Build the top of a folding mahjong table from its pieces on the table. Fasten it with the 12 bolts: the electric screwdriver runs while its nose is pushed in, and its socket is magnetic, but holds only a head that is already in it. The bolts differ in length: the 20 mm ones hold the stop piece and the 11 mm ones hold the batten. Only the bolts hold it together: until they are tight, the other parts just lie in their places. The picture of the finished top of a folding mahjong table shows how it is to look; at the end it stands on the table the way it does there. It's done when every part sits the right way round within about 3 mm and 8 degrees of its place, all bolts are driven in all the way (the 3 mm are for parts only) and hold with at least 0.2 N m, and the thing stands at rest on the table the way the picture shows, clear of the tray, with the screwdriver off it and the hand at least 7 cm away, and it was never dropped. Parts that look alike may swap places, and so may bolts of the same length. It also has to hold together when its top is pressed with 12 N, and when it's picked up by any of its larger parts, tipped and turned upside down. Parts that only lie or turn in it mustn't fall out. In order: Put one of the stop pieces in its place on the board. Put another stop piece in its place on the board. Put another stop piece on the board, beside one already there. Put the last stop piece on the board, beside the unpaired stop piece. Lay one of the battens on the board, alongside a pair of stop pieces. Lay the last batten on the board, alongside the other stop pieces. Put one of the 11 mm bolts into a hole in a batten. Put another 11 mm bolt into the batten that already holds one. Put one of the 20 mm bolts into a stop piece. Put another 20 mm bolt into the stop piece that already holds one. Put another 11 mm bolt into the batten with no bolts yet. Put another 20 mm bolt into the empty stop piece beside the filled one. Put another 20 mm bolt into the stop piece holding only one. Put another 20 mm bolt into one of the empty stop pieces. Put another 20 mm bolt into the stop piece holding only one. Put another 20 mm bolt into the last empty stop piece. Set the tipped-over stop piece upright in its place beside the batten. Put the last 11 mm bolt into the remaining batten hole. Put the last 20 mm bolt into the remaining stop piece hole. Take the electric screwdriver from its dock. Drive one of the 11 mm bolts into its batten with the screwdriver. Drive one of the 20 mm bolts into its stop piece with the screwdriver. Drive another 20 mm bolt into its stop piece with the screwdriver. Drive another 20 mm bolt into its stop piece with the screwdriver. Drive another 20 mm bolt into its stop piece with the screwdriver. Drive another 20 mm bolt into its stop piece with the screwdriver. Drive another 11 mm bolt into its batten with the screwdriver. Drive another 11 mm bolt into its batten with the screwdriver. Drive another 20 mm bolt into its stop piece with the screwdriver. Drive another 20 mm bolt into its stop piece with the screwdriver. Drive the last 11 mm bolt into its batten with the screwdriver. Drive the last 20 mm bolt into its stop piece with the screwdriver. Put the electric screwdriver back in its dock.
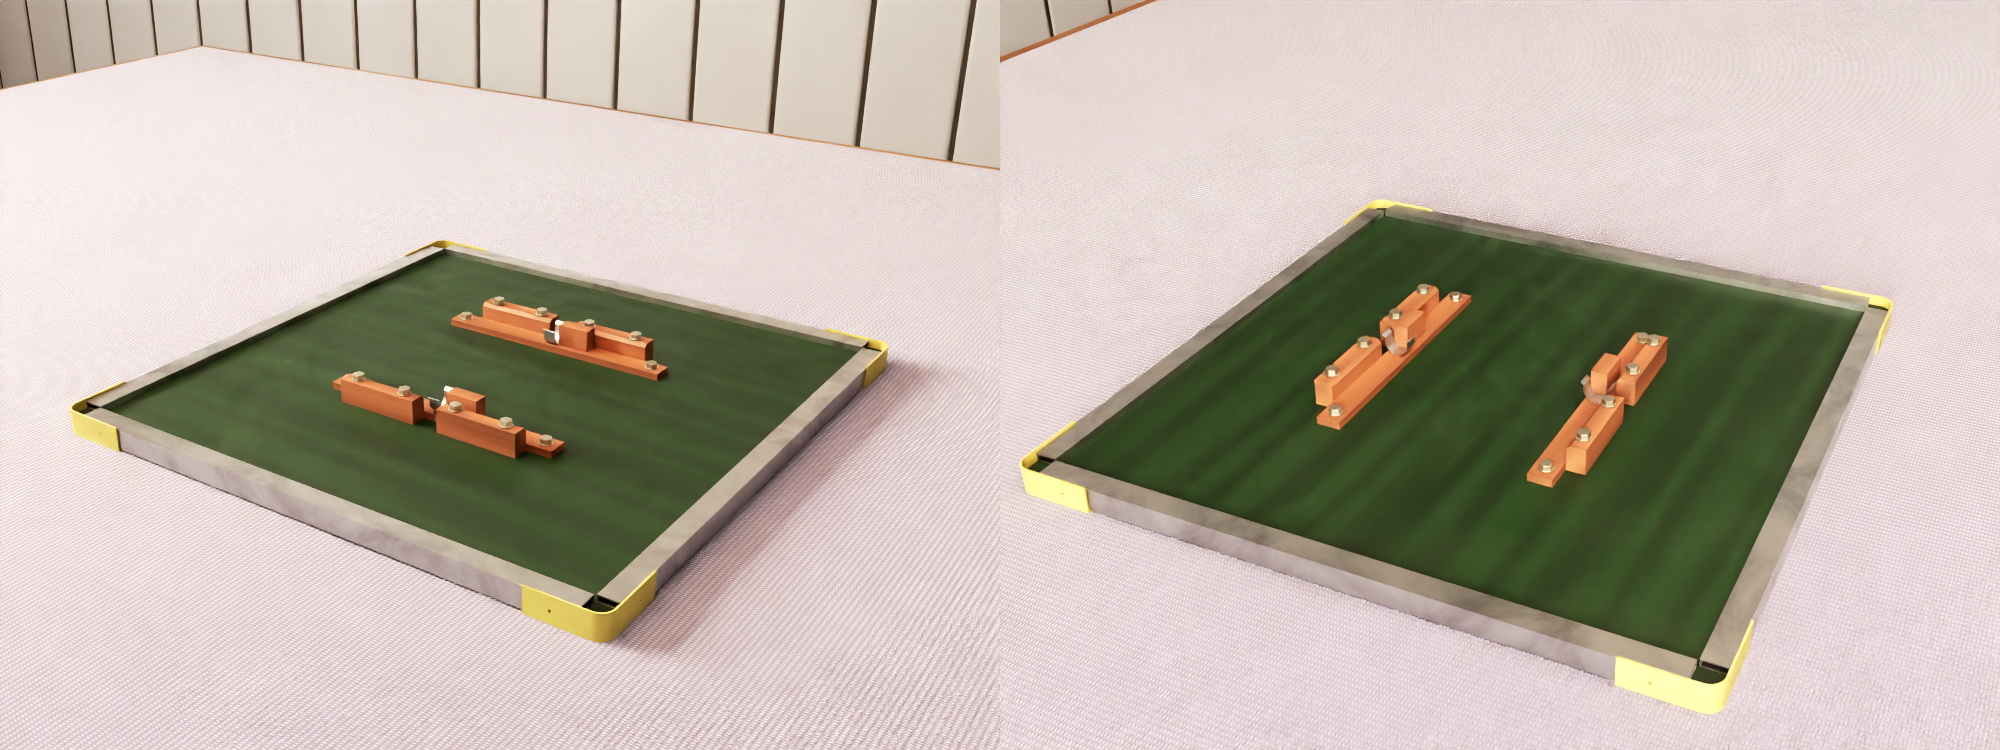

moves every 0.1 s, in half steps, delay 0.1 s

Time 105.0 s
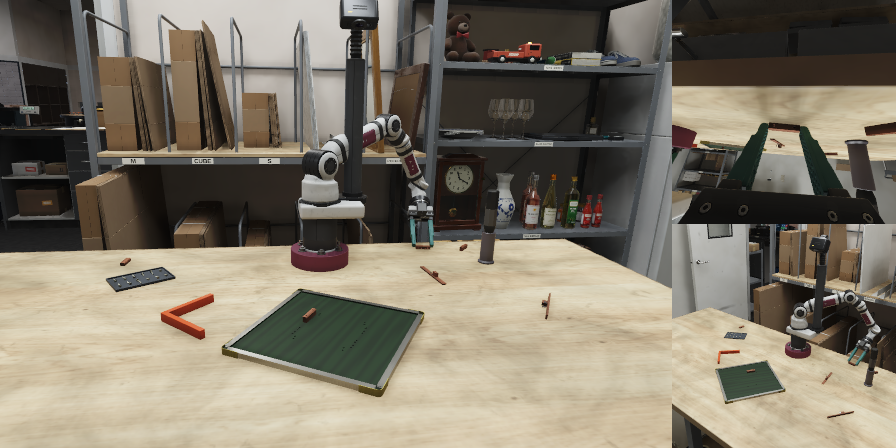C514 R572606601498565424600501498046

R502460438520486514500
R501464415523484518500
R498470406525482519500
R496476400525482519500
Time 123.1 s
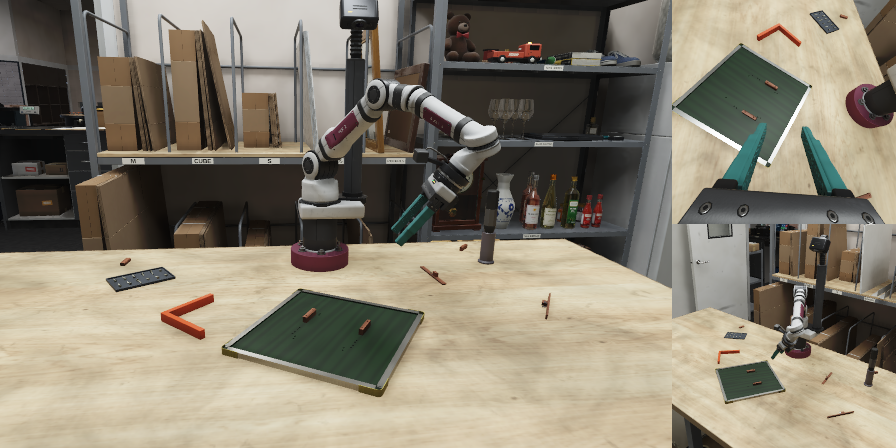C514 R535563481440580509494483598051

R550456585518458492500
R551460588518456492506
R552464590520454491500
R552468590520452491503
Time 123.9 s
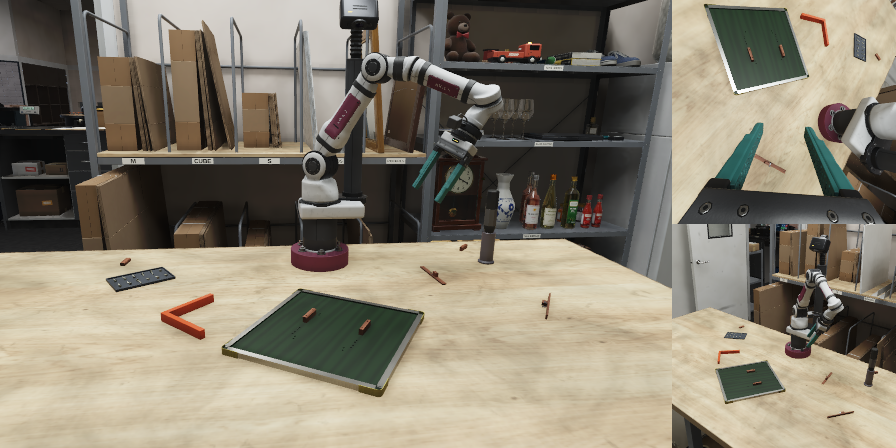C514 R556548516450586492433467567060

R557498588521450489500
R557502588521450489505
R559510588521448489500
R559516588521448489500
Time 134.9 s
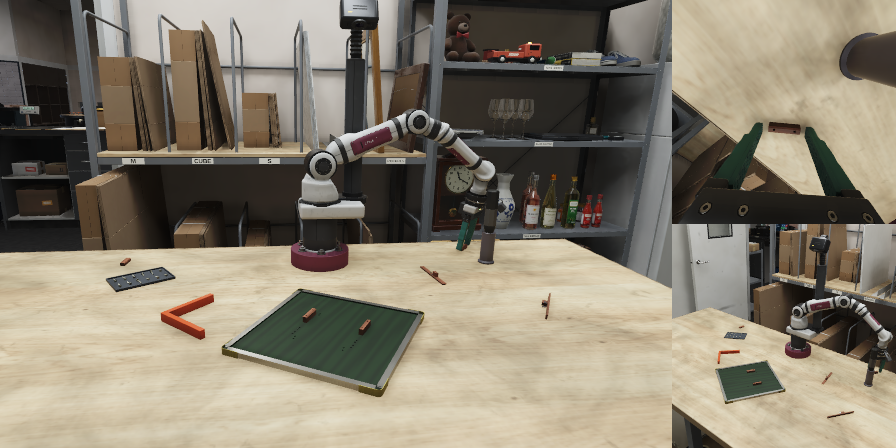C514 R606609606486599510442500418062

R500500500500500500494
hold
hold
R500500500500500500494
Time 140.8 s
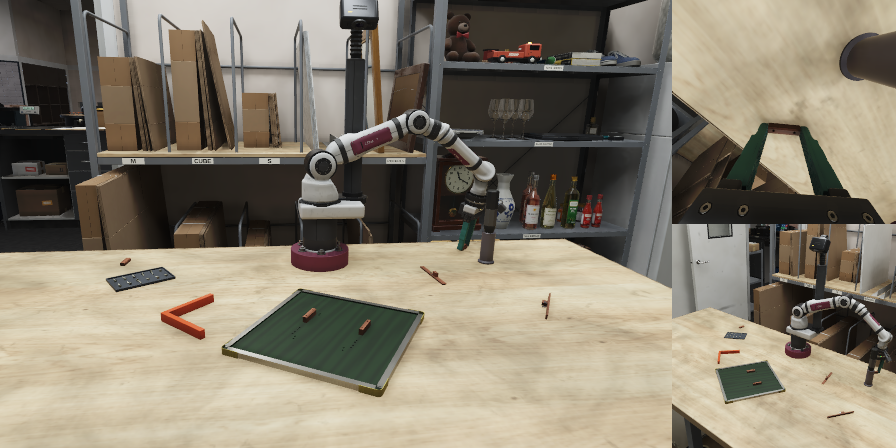C514 R605609605486598510442500419046

R501462497
R499440492500506500500
R497424486500512500500
R491412473501516502500
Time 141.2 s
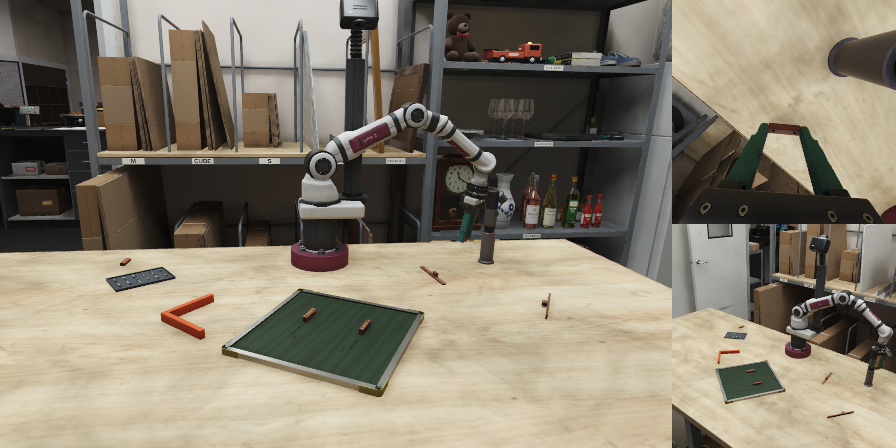C514 R605600604487599511439501420046

R487404460499520503500
R482406447499524503500
R477412438499528503500
R471420427499530503500
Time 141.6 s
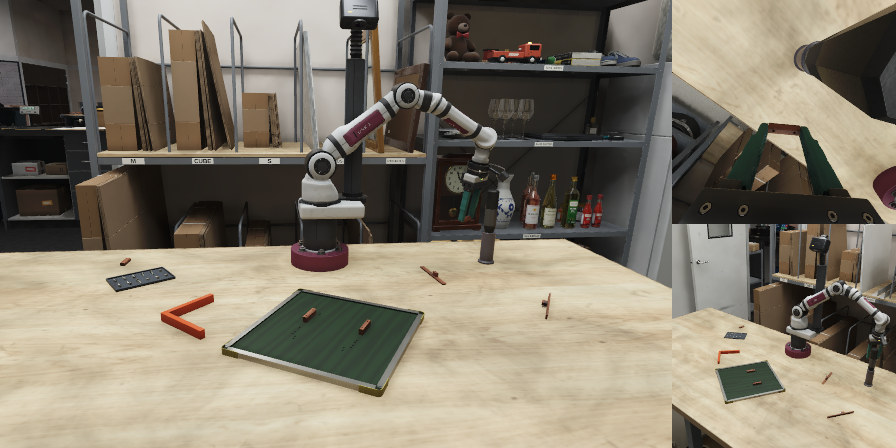C514 R603581596489599513428501431046

R467426422499532503500
R464434419499534503500
R462440418499536503500
R457446415499536503500
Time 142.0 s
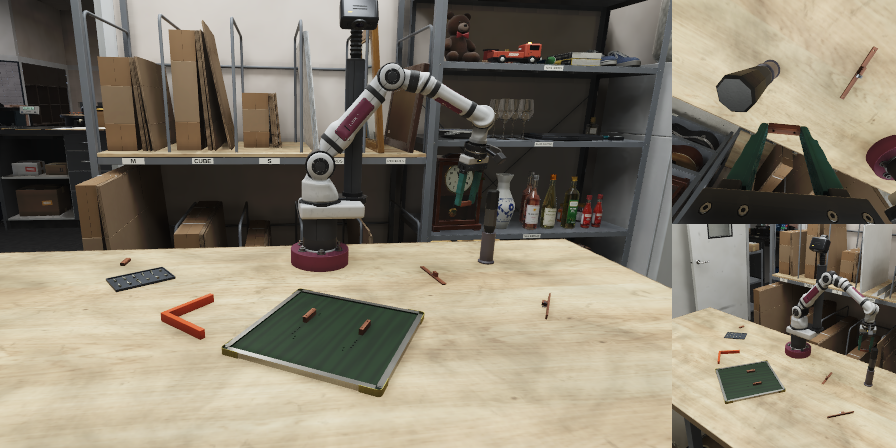C514 R596566580493599516414502450046

R454450414499538504500
R453454412499540504500
R453458410499542503500
R448462410497546503500
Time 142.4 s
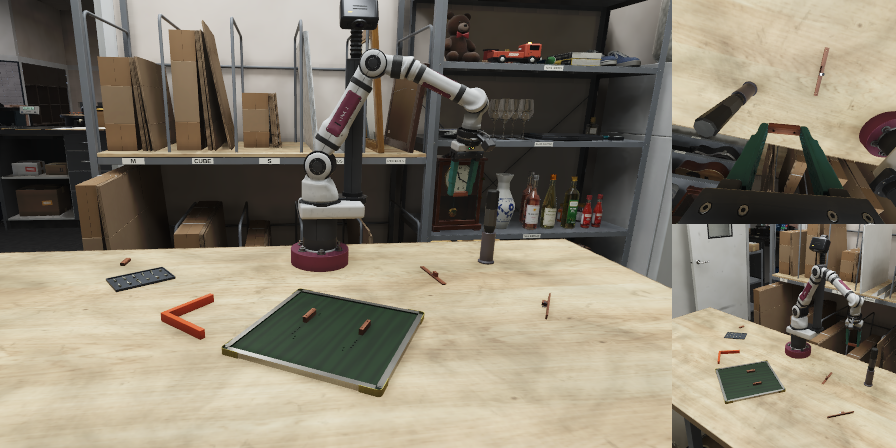C514 R586556563497598518403501475046

R447466410497548503500
R444470409499548503500
R441474408499550503500
R440478404499554503500
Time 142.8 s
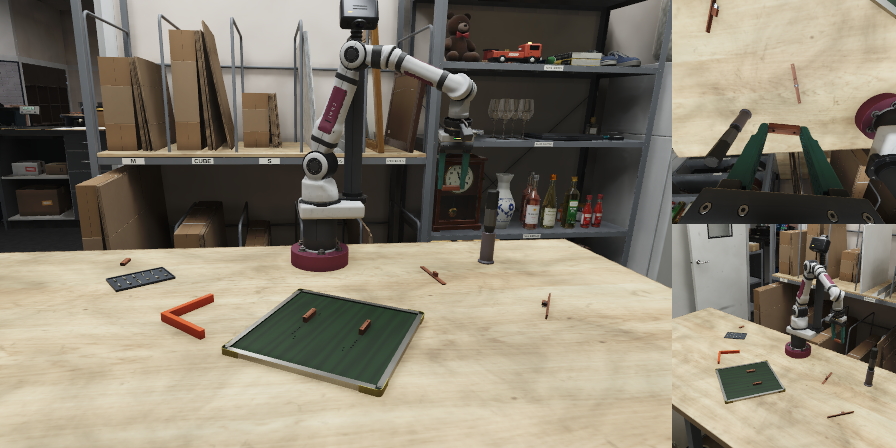C514 R575549544503598518400501509046

R441484402497556503500
R443490401497556503500
R444496403499556503500
R446504402499556503500
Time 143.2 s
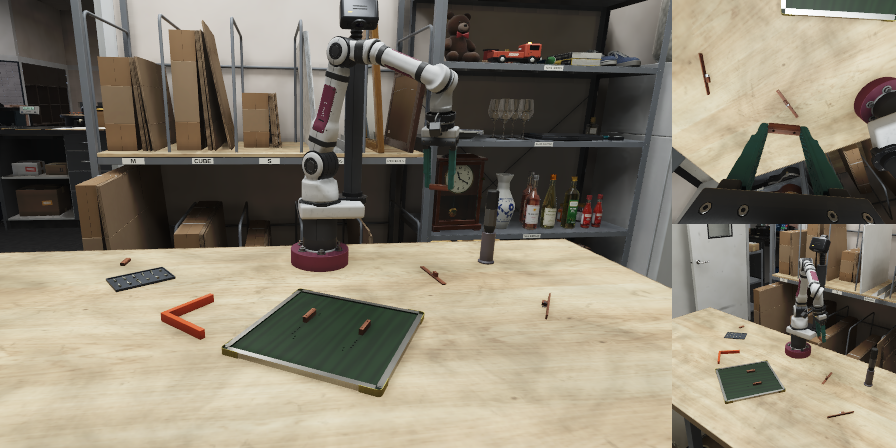C514 R563546525509598516411501546046

R448512402497556503500
R448516402497556503500
R448520403498554501500
R448524403498552501500
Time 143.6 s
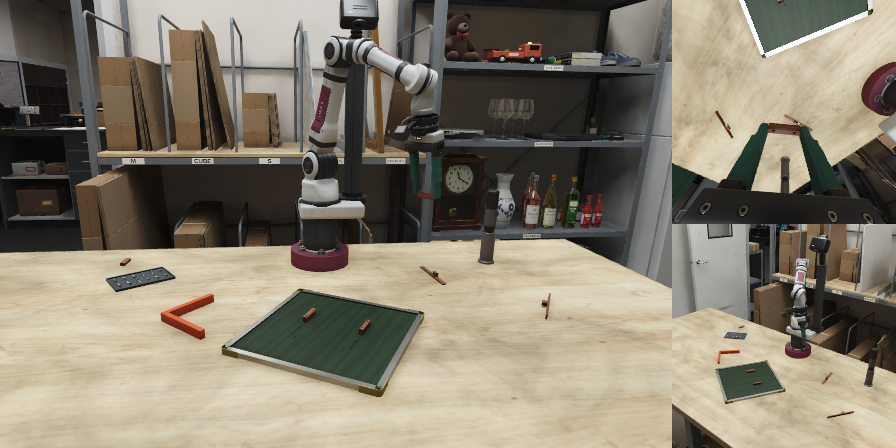C514 R552548505514598512436500577046

R448530403497550503500
R447536404497548503500
R447540406498546501500
R447542410498544501500
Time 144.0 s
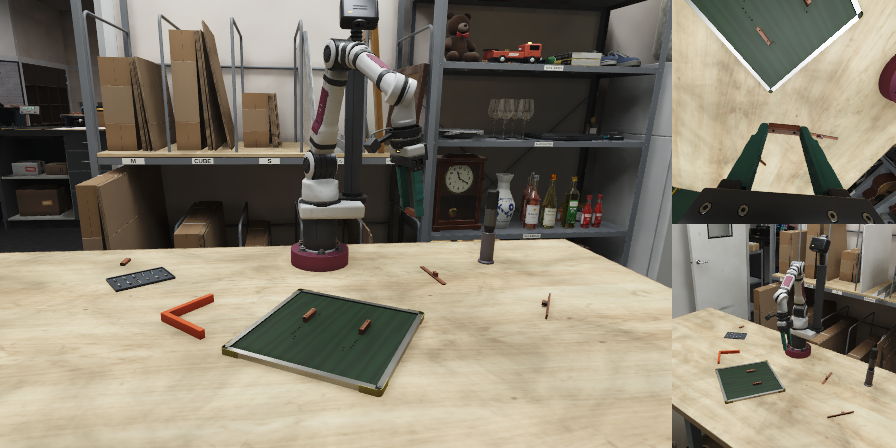C514 R542554486517598507466499594046

R447546412496542501500
R446550415496540501500
R445554417498538501500
R444560422498536501500
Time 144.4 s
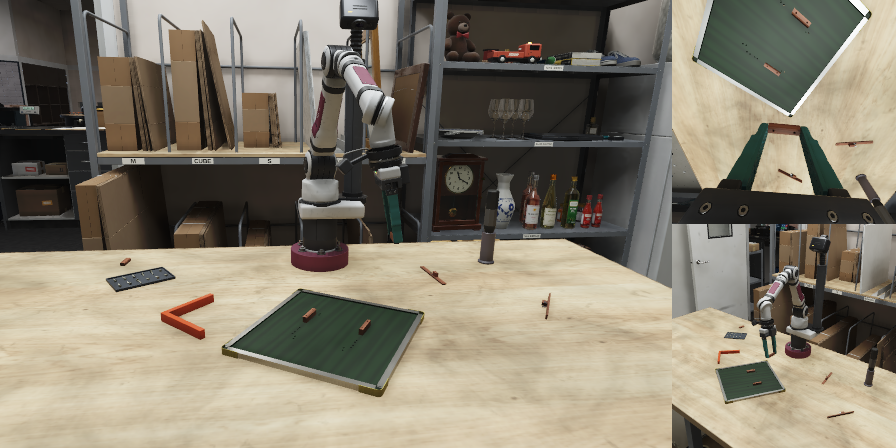C514 R531564469518598502494500600046

R445566426497536503500
R447574431497534503500
R450580439496532501500
R457586447498528501500
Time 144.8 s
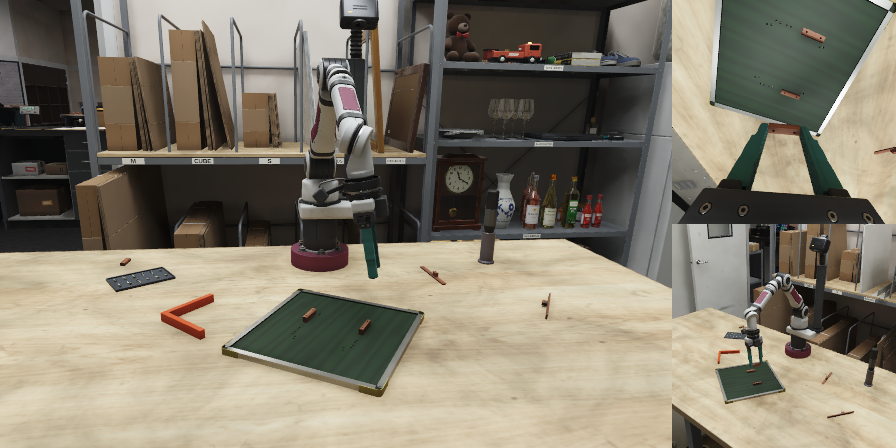C514 R520578455517599498518499598046

R464588455498524501500
R472584467498520501500
R480574479496516501500
R490564491498512501500
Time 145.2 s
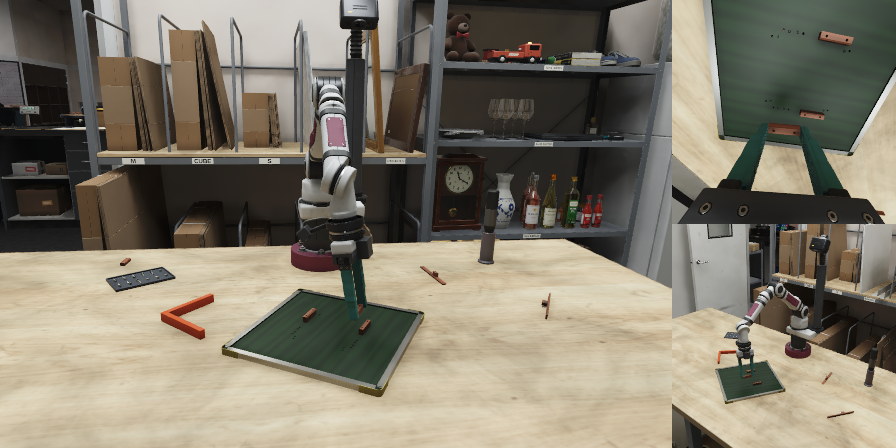C514 R513595447516599495533499594046

R496552495498508501500
R497532499
hold
R500502500
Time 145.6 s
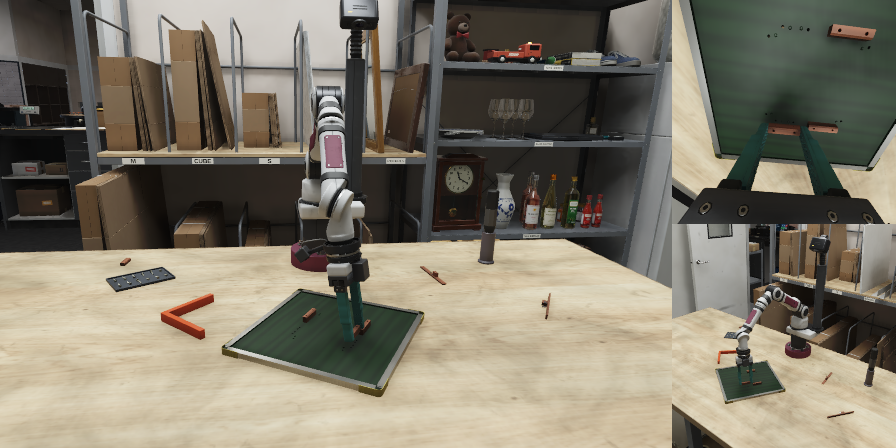C514 R512603446516599493538500593046

hold
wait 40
R500504500
R500508500
R500512500
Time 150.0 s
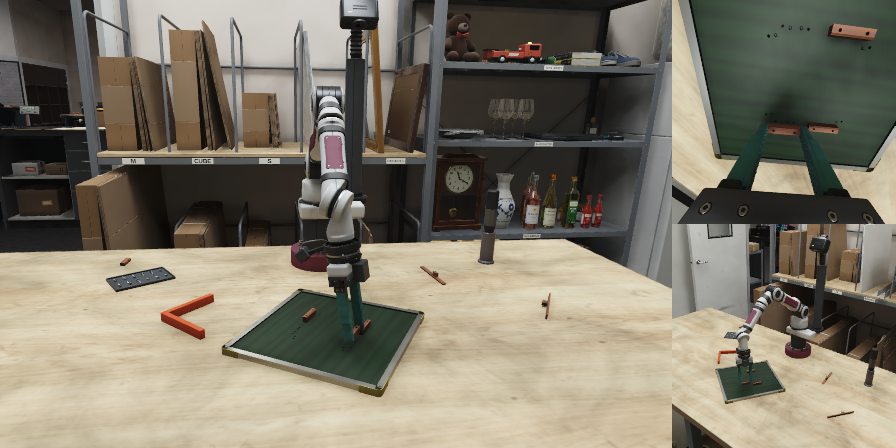C514 R512604446516599493538501593046

R500512500
R500510500
R500508500
R500508500
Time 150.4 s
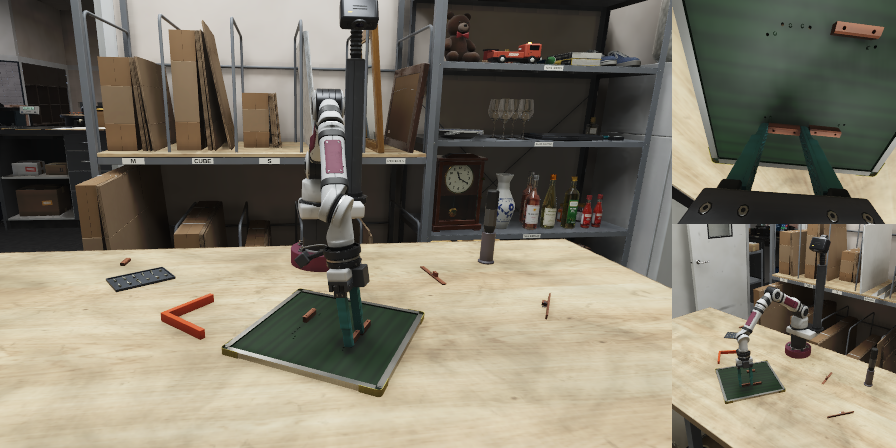C514 R512606446516599493538500593046

R500508500
R500506500
hold
hold
hold
